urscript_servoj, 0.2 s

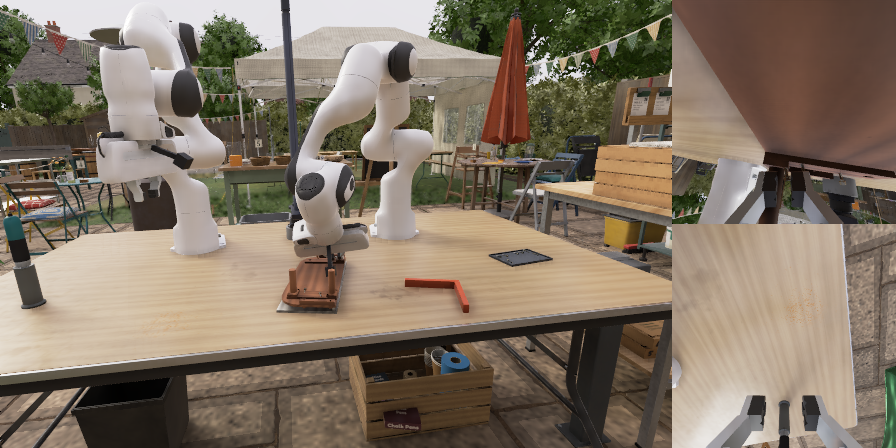R joints 26 -11 -22 140 -5 50 -66, 520 -329 271, 0 0 -100, 96 -28 0, 30. L joints 28 29 10 126 3 63 -156, 373 87 47, -54 26 -80, -25 -96 -15, 11. Camera 1301 -38 380, -96 13 -25, 14 99 -3
servoj([0.4549, -0.1920, -0.3843, 2.4416, -0.0885, 0.8807, -1.1543]) # right
rq_move(158) # right
servoj([0.4869, 0.4989, 0.1765, 2.1932, 0.0513, 1.0912, -2.7165]) # left
rq_move(220) # left

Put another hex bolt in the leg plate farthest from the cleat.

servoj([0.4870, 0.4969, 0.1775, 2.1885, 0.0518, 1.0975, -2.7153]) # left
